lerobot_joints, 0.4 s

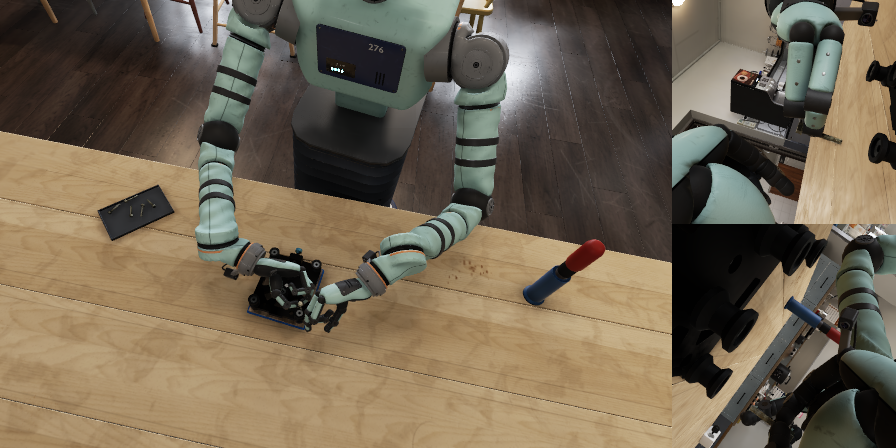R joints 51 15 -24 70 116 -64 -134, 603 60 858, 69 69 -25, -71 71 1, 0, tips 15 34 90, 16 46 91, 6 37 55. L joints 35 24 -16 99 51 -47 -22, 624 103 855, 64 -13 -75, -43 75 -50, 17, tips 13 -19 105, 13 -60 105, 6 -37 62. Torso joints 191. Base. Camera 846 158 1554, -53 -12 -84, -32 94 7
{"right_j1.pos": 51.3, "right_j2.pos": 14.7, "right_j3.pos": -24.0, "right_j4.pos": 69.6, "right_j5.pos": 116.3, "right_j6.pos": -64.4, "right_j7.pos": -133.9, "right_grip.pos": 0, "right_thumb_x.pos": 14.8, "right_thumb_y.pos": 33.9, "right_thumb_z.pos": 89.7, "right_index_x.pos": 15.8, "right_index_y.pos": 45.6, "right_index_z.pos": 90.5, "right_middle_x.pos": 5.7, "right_middle_y.pos": 37.4, "right_middle_z.pos": 55.3, "left_j1.pos": 35.3, "left_j2.pos": 24.1, "left_j3.pos": -16.3, "left_j4.pos": 99.0, "left_j5.pos": 50.9, "left_j6.pos": -47.0, "left_j7.pos": -21.6, "left_grip.pos": 21, "left_thumb_x.pos": 12.6, "left_thumb_y.pos": -18.8, "left_thumb_z.pos": 104.6, "left_index_x.pos": 12.8, "left_index_y.pos": -59.9, "left_index_z.pos": 105.3, "left_middle_x.pos": 5.6, "left_middle_y.pos": -36.6, "left_middle_z.pos": 62.3, "t1.pos": 191.4, "forward.pos": 0.0, "left.pos": 0.0, "turn_left.pos": 0.0}

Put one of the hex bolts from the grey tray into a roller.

{"right_j1.pos": 50.5, "right_j2.pos": 14.2, "right_j3.pos": -23.6, "right_j4.pos": 68.2, "right_j5.pos": 116.7, "right_j6.pos": -64.9, "right_j7.pos": -135.9, "right_grip.pos": 0, "right_thumb_x.pos": 14.8, "right_thumb_y.pos": 35.3, "right_thumb_z.pos": 89.3, "right_index_x.pos": 15.9, "right_index_y.pos": 42.8, "right_index_z.pos": 88.9, "right_middle_x.pos": 5.7, "right_middle_y.pos": 37.4, "right_middle_z.pos": 55.5, "left_j1.pos": 35.2, "left_j2.pos": 24.1, "left_j3.pos": -16.3, "left_j4.pos": 99.0, "left_j5.pos": 50.9, "left_j6.pos": -47.0, "left_j7.pos": -21.6, "left_grip.pos": 20, "left_thumb_x.pos": 12.7, "left_thumb_y.pos": -18.7, "left_thumb_z.pos": 104.6, "left_index_x.pos": 12.7, "left_index_y.pos": -60.0, "left_index_z.pos": 105.3, "left_middle_x.pos": 5.6, "left_middle_y.pos": -36.6, "left_middle_z.pos": 62.4, "t1.pos": 191.4, "forward.pos": -0.1, "left.pos": 0.2, "turn_left.pos": 0.0}
